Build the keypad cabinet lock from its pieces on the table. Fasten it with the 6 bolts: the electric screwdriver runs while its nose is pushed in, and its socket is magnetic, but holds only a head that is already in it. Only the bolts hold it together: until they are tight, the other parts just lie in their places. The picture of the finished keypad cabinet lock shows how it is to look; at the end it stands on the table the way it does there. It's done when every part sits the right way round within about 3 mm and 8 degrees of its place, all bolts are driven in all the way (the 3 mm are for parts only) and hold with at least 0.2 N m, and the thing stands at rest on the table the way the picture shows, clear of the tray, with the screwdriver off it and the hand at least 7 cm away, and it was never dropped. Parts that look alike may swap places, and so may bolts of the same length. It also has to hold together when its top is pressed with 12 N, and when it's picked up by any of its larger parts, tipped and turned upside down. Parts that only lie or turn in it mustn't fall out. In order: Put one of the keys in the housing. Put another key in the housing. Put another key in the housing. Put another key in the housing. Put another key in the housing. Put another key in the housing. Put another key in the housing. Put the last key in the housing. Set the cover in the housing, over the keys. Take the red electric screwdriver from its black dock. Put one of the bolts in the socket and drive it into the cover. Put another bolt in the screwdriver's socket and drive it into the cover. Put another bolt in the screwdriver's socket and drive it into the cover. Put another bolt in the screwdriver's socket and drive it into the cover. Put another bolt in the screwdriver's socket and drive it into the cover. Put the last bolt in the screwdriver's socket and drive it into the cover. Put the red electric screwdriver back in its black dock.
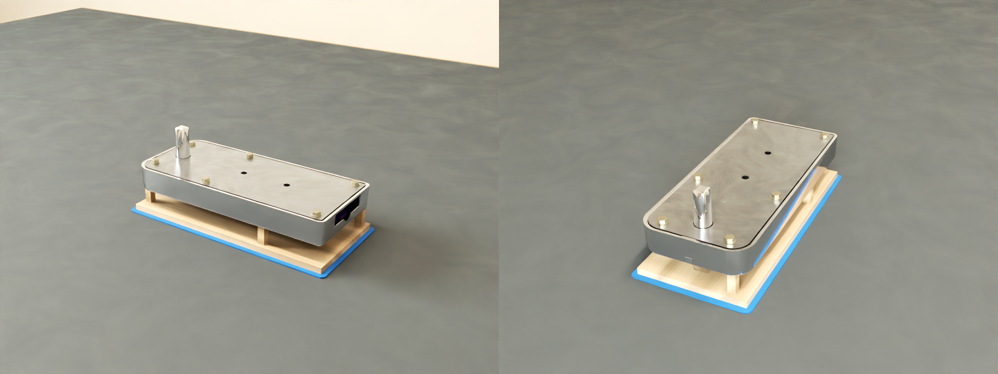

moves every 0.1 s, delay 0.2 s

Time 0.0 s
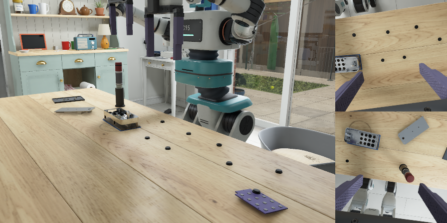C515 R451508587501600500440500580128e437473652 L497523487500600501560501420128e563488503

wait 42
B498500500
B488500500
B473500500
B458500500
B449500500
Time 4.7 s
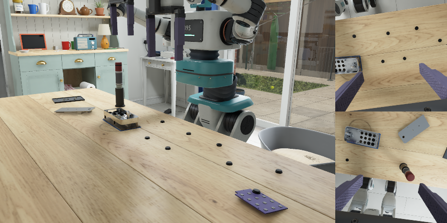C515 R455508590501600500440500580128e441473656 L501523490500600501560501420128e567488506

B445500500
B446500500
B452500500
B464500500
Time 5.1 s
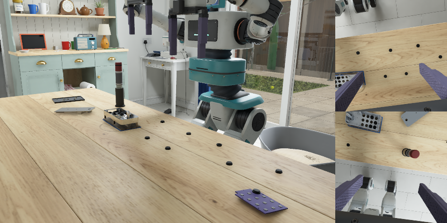C515 R474507604501600500440500580128e460473670 L521523504500600501560501420128e586488520

B479500500
L499502498 B493500502
R499501496 L502502497 B500500510
R503501491500498500500 L511501495500498500500 B502500524
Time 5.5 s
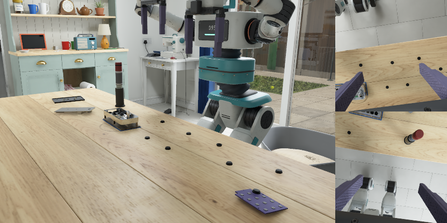C515 R484507611500600500440500580128e469473676 L530523511500600500560501420128e596488527

R509500485500495500500 L523500493500495500500 B501500538
R512499481500494500500 L530499491501494500500e526499498 B500500550
R512500482500495500500 L529500493501495500500 B499500560
R511500486500495500500 L525500496500495500500 B499500567
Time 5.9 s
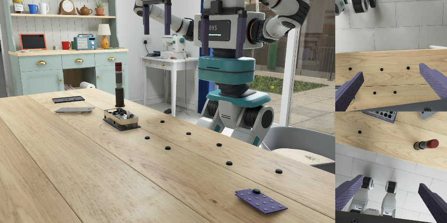C515 R492507594501600500427501569128e470473658 L554523504500600501573500431128e617488528

R509500489500496500500 L521500498500496500500e519499503 B499500570
R507500492 L514499499500498500500 B500500571
R504500497499499501500 L506499501500499500500 B500500568
R499500500 L499500500 B500500563
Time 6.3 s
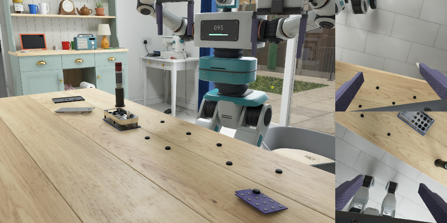C515 R513508572501600501412500547128e477472630 L597523502499600500588501453128e652488541

R495500504500501500500 L492500499500501500500 B500500554
R490500506500503499500 L485500498500503499500 B500500543
R486500508500504499500 L478500496500504499500 B500500530
R483500511500505500500 L472500495500505500500e477500489 B500500516
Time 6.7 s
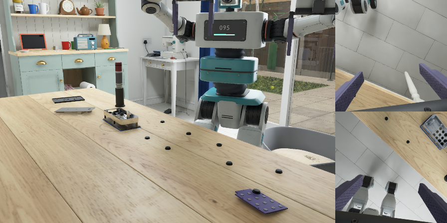C515 R526508563500600500405500533128e481472613 L621523506499600500595501468128e668488554

R482500512500506500500 L470500494500506500500 B503500506
R485500510500505500500 L475500495500505500500 B512500507
R492500504 B524500514
R501501497501499500500 L503502498500499500500 B536501521
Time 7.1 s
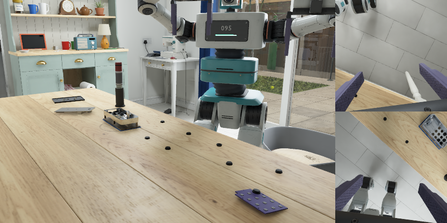C515 R522507564500600500407501537128e476473612 L613522503499600500593501464128e662487550

R507501494501498500500 L511502500500498500500 B547501526
R508501494500497500500 L512501502500498500500 B555502531
R506501495 L510500503501498500500 B560502535
R506500496500498500500 L509500503501498500500 B561502536
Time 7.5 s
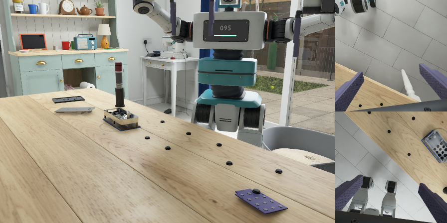C515 R524507540500600500404500527128e474473585 L621523488500600500596500473128e665487540

R504500498 L506500502 B561502535
B558502534
R499500500 L499500499 B552502531
R497500502500501500500 L496500498 B544501526
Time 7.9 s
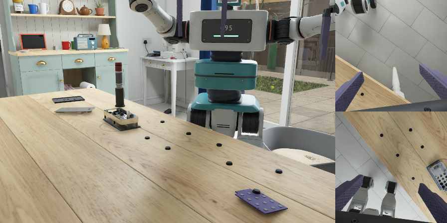C515 R529508507500600500401500514128e475473547 L633523469499600501599501485128e670488525

R495499504500502500500 L493499498500502500500 B534500519
R492499504500502500500 L489499496 B522500513
R490499504500503500500 L487499495499503500500 B510500506
R491499505500503500500 L487499494499503500500 B502500497
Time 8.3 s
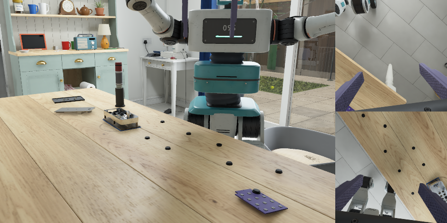C515 R531508490500600501401500510128e475473526 L636523456499600501599501490128e670487514

R489499506499503500500 L484499493500503500500 B499500488
R485500506499504500500e486498508 L480500491500504500500 B499500478
R484501505500505500500 L479501491500504500500 B500500469
R485500506501504500500 L478500492499504500500 B501500460
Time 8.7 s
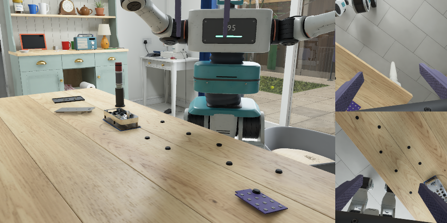C515 R522507493500600500402500519128e467474532 L624523450499600501598501481128e661486507

R486500507501504500500 L478500493499504500500 B501500451
R487500508500504500500e488499510 L479500495500504499500 B500500444
R488500508500503500500 L481499497500504499500 B500500438
R490499507500503500500 L483499498499503500500 B500500432
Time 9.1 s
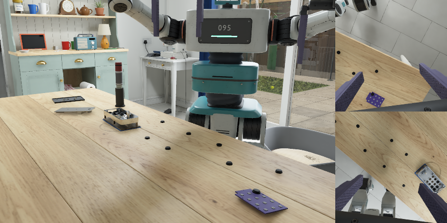C515 R502508504500600500408500539128e454474551 L592523441500600501592501461128e639485491

R492500507500503500500 L485500498499503501500 B500500427
R494500507500502500500 L487500499 B500500424
R495500505500502500500 L490499501500502500500 B500500423
R497500503e498497505 L494500501 B500500422
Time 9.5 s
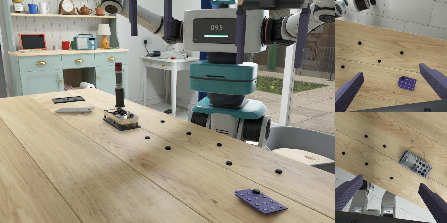C515 R480508524500600500421500562128e445474580 L551523439500600501579501438128e608484477

R499500502 L497500500 B500500422
B500500424
R501500499 L502500499 B500500427
R502500497 L505500498 B500500431
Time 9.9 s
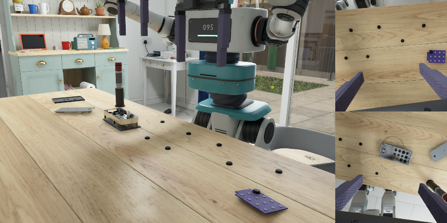C515 R465508548500600500439500579128e444474611 L512523448500600501561501420128e577484471

R502500495500499500500 L508500497500498501500 B500500437
R503500492500498500500 L510500495500497500500 B500500443
R503500490500497500500 L512500493500498500500 B500500450
R503500489500497500500 L514500492500497500500 B500500459
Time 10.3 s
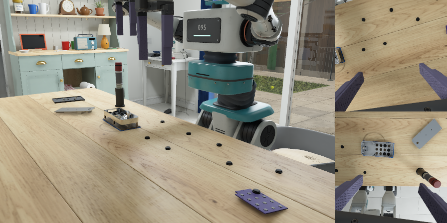C515 R459508566500600500455501589128e450473633 L487523460500600501546501411128e555484470

R504499487500496500500 L516500491500496500500 B500500468
R504500486500496500500 L518500489500496500500 B500500477
R503500485500496500500 L519500488500497500500 B500500486
R503500484500496500500e501502483 L519500488500496500500
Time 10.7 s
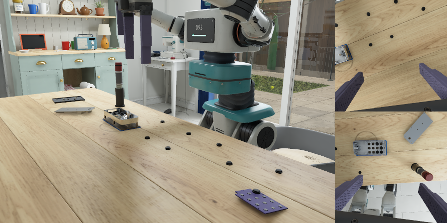C515 R457508572501600500459501591128e455473639 L480523464500600500541500409128e548485468

R504500485500496500500 L517500489500496500500
R503500489 L513500491501497500500
R501500495500499501500 L507500496
R500500498 L503500499
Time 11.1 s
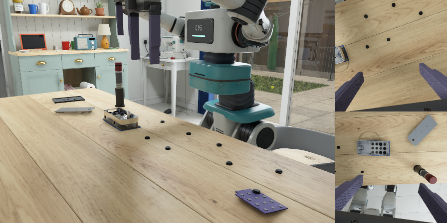C515 R459507567501600500455501589128e456473634 L486523460500600501545501411128e554487465

hold
R500500500
hold
L500500500
hold
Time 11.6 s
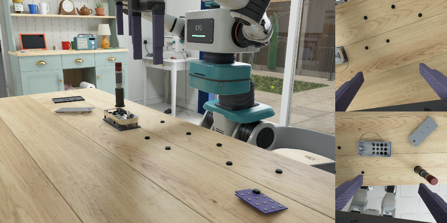C515 R459508566500600500455500589128e456473633 L487523460500600501545501411128e555487464

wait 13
L500500501500500500460
R499500503 L501504509500500500460
R497501507e500497509 L503510519500501499460e506498498
R494500511e502493514 L504515529501501498500e509493499
R493498513e503490516 L506518538501501498460e509490500
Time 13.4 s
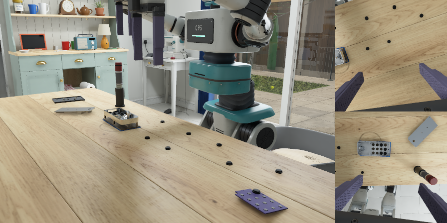C515 R458508568500600500455500589128e456473635 L488525464501600501545500410122e556487464

R494505512e502493517 L507521542501501498460
R495515511e501498518 L506522543502501498460
R495522509e501500517 L505523543502501498465e496504501
R497523507e501499515 L505523543502501498500
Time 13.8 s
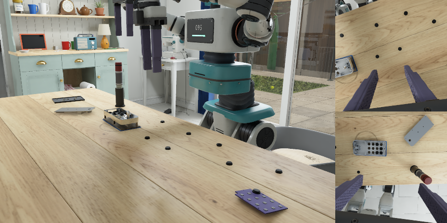C515 R455511573500600500455500589128e457470643 L490534482504600502543500410042e558486464

R498521506e501498513 L505523543502501498500
R497519505 L506525542502501498500
R497516504 L505526542502502498500
R498513504 L504526542501502498500
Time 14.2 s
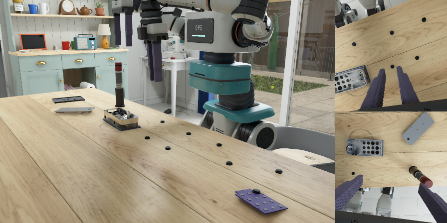C515 R454520576500600500455500589128e457470648 L492545501507600503542500409026e553487465

R499509504 L505526541501501498500
R499507503 L505528540502501498500
R499504502 L505530539502501498500
L506532537501501498500
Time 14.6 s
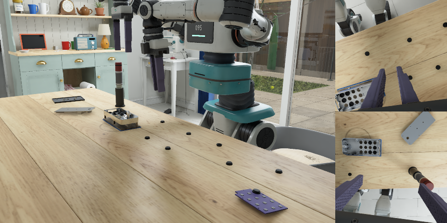C515 R453525577500600500455500589128e456473650 L494557519511599504540500408026e544491468

L505534535501501498500
L504536532502501498500
L503536525502501498500
L503534517501501499500
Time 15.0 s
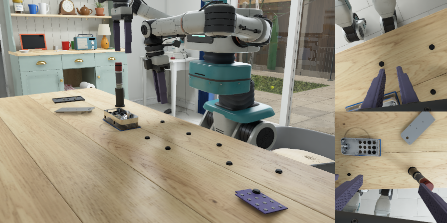C515 R453525577500600500455500589128e456473651 L496572535514599505539499408026e534498474

L502528510501501499500
L501521504
L500512501
hold
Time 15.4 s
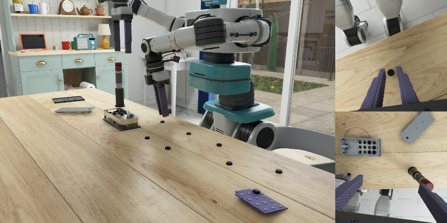C515 R453525577500600500455500589128e456473651 L497585540517598506537499407026e530506477

hold
hold
hold
L500500500
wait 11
L500502500
L500506500
L500509501
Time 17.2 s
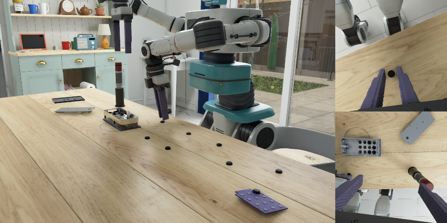C515 R453525577500600500455500589128e456473651 L497586540516598506537500407026e530506477

L500509501
L500506501
hold
L500502500500500500492
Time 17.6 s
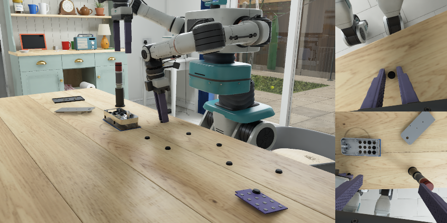C515 R453525577500600500455500589128e456473651 L497589540516598506538500407026e530508477

hold
hold
hold
hold
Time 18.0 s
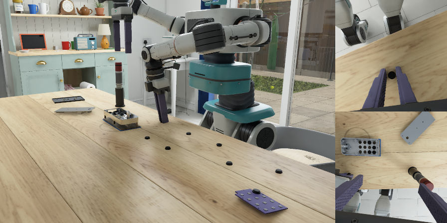C515 R453525577500600500455500589128e456473651 L497589540516598506537500407018e530508477

hold
L501502499500500500495
hold
L501502499500500499493
L501502499499500499504
hold
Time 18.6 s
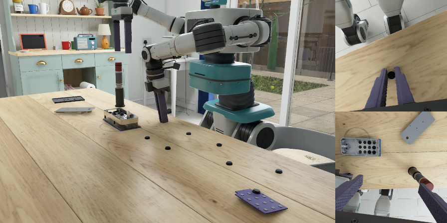C515 R453525577500600500455500589128e456473651 L497589540516599507537500407017e530508477

hold
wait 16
R500500500500500500460 L501501499500500500500
R500498500498501495460 L500493500501500502500
R500494501496504489460 L499482501503500504500
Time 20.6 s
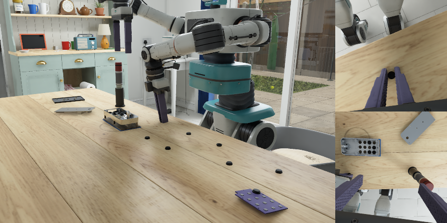C515 R453525577500600500455500589128e456473651 L497589540516598506538500407017e530508477

R500492502494505485500 L496471503507500508500
R500492502494505485460 L494465505510500511500
R500492501494505485460 L493463506511500513500
R500491501494505485460e499507507 L492464508511500513500
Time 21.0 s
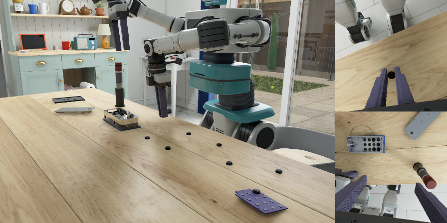C515 R453522578517598493461514591089e455477654 L496580541506599514537510408017e537504471

R500491502494505485464 L491464509511500513500
R500490501494505485500 L490464510511500513500
R499490501494504485500 L490464510511501513500e522494490
R500490502494504485500 L489464510511501513500
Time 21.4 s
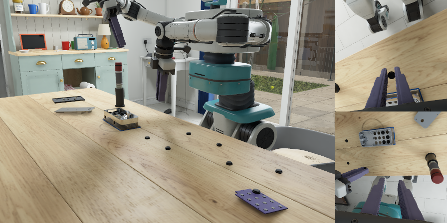C515 R453518579538591482474530592025e454481657 L492564545486595530533533411017e548502465

R500490502495505484500 L488463510511500513500
R499489501495505484500 L488463511511500513500
R499489500494505485500 L488464511511500514500
R499489501494505485500 L488464512511500514500
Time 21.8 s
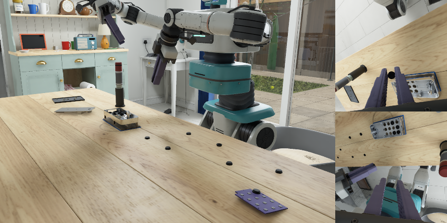C515 R453513579557577471489542590025e453486659 L487547549468584544523552418017e557500462

R500488501494505485500 L487464513511500514500
R499487500494505485500 L486464513511500513500e509501497
R499487500494505485500e500510505 L486464512512500513500
R500487500494505484500 L485464513512500514500
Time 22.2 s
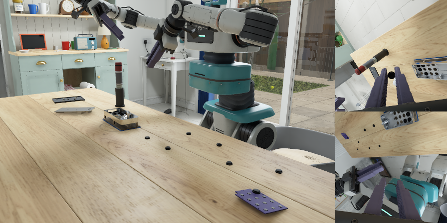C515 R452508580570559460506551586025e452491661 L481531555452567557510569428017e561501460

R501487499494505484500 L485464514511500514500
R501487498494505485500 L484466515511500514500
R502487497494504485500 L482467516511500514500
R504488496494505484500 L481469517511500514500
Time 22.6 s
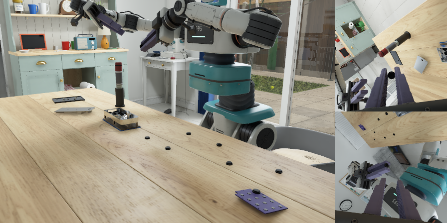C515 R452502579578537450526554580025e453496664 L474515561440545566495580441017e561503460

R505490495494505484500 L479472518511500513500
R506491494494505485500 L478476519511500513500
R507494493495504487500 L481483517509500511500
R508496493496503490500 L484491513506499507500
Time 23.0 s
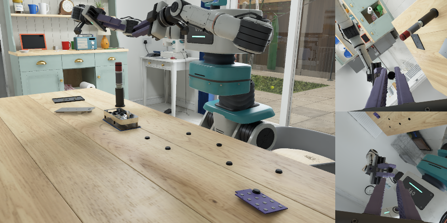C515 R454497577580513442544553573025e454502669 L465502568433521572477586454017e553508463

R506498495497502494500 L490497507503499504500
R502499498 L496499502
R500500499
hold
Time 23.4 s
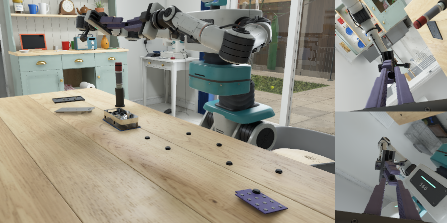C515 R457495575579500438554550568025e455505671 L459498573431509572469587461017e547514466

hold
hold
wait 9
R501500499
R504501496e500496500
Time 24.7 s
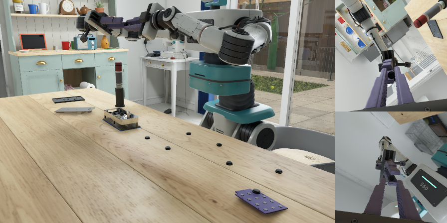C515 R457495575579500438554550568025e454505671 L459498573431509572469587460017e547514466

R506501495
R506501496
R503501497
hold
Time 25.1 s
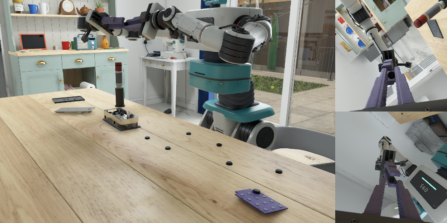C515 R459496573579500438554550568025e455505671 L459499573431509572469587460017e548513466

hold
R500500500500500500488
R500500500
hold
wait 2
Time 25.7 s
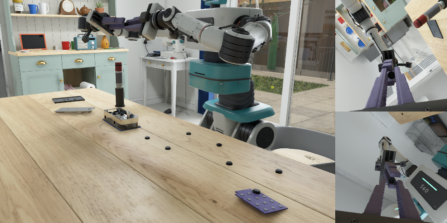C515 R459496573579500438554550568025e455505671 L459498573431509572469587460017e548513466

hold
hold
R500500500500500500495
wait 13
L500500500500500500515
L500500500500500500509
hold
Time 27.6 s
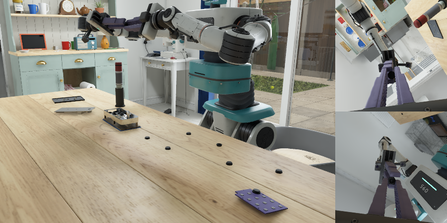C515 R459496573579500438554550568016e455505671 L459498573431509572469587461017e548513466

hold
hold
hold
R499500501 L501500498
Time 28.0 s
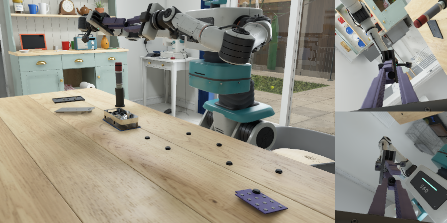C515 R459496573579500438554550568016e455505671 L459498573431509572469587461026e548513466

R491503508502499503500 L507501490498499497500
R482507516504498507500 L513504480496497494500
R478514521505497512500 L516511471494495491500
R476523522506496515500 L516519464492494488500
R476531517507495516500 L514525462491493487500
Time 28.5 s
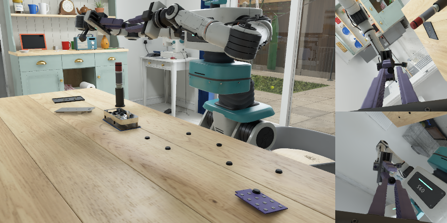C515 R454498578580508440548551571016e454503669 L463500567430516569476587456026e557508462

R479537511508495516500 L512528463491493487500
R484541502508495516500 L510530464491493486500
R489543494508496517500e496494483 L509531465491493486500
R494542486508496517500 L507532465491493486500e514493498
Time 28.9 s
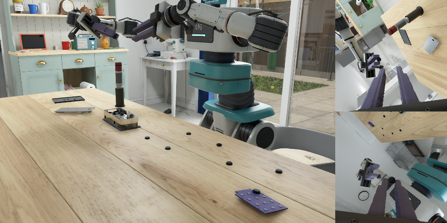C515 R444512584579532447531553579016e451501662 L470511550428538558498583444026e570503458

R497538481507496517500 L507532465491493486500
R500536478507496517500 L507533465491492487500
R501536477507496516500 L507536465491492487500
R503532475507496516500 L506535465491492486500
